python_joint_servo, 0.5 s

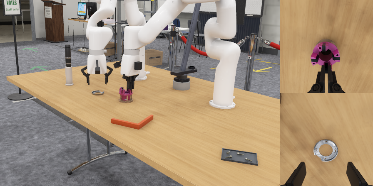R joints 126 -14 -110 142 -23 36 -25, 443 -208 64, -1 0 -100, 86 -51 -1, 84. L joints 9 11 34 131 -11 40 152, 396 19 92, 2 0 -100, -98 -19 -2, 6. Camera 1348 1200 510, -62 -73 -29, -76 65 2
right.servo_j([2.194, -0.249, -1.913, 2.474, -0.408, 0.625, -0.432])
right.gripper.move(0.084)
left.servo_j([0.156, 0.188, 0.599, 2.281, -0.186, 0.698, 2.646])
left.gripper.move(0.006)

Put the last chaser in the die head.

left.servo_j([0.185, 0.217, 0.587, 2.242, -0.236, 0.750, 2.697])
left.gripper.move(0.000)
